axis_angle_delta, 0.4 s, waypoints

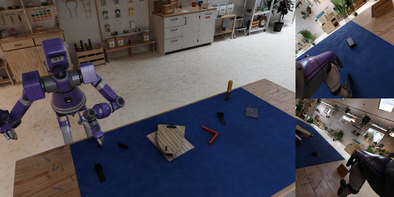R 397 -340 261, 37 20 -91, 79 45 42, 29, tips 16 16 107, 16 77 108, 6 43 74, -10 40 66. L 417 116 39, 0 0 -100, -98 -20 0, 29, tips 16 -17 107, 16 -77 108, 6 -44 74, -10 -40 66. Base. Camera 1569 20 1104, -77 33 -54, 42 90 -5

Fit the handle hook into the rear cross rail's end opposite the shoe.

right thumb: 0.0 0.0 0.0; index: 0.0 0.0 0.0; middle: 0.0 0.0 -0.1; ring: 0.0 0.0 0.0
left position: -0.1 -0.1 -4.4; rotation: 0.00 0.00 1.00 1.0; gripper: 2.9; thumb: 0.0 -0.1 0.0; index: 0.0 0.0 0.0; middle: 0.0 0.0 0.0; ring: 0.0 0.0 0.0
base: 0.0 0.0 0.0
